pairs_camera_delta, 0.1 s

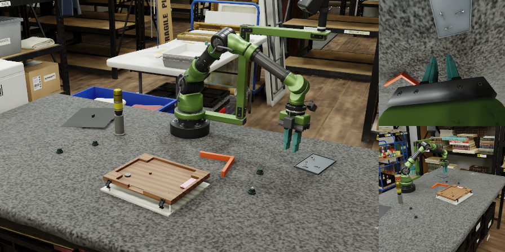R 353 72 1572, -4 95 32, 73 25 -64, 23. Camera 731, 1 -93 -36

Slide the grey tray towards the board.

position x=+27 y=+3 z=+33 rotation rx=+1.6 ry=-0.8 rz=-1.8 grip=+4
